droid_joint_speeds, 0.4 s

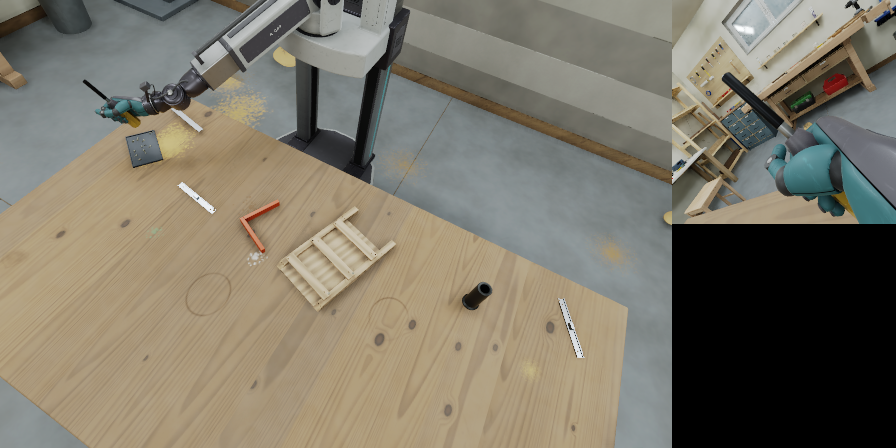R joints 25 67 91 -116 -23 -155, 703 -362 139, 96 -14 -24, -15 -99 -3, 0, tips 36 65 101, 19 31 73, 5 29 74, -8 26 68, -20 27 68. Torso joints 660. Base. Camera 1124 621 943, -50 -21 -84, -49 87 7

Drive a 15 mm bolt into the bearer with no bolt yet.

[-0.09, 0.01, -0.008, 0.18, -0.30, 1.00, 1.00, 0.000, 0.000, 0.000, 0.000, 0.000, 0.000, 0.000, 0.000, 0.000, 0.000, 0.000, 0.000, 0.000, 0.000, 0.000, 0.000, 0.000, 0.000, 0.000]
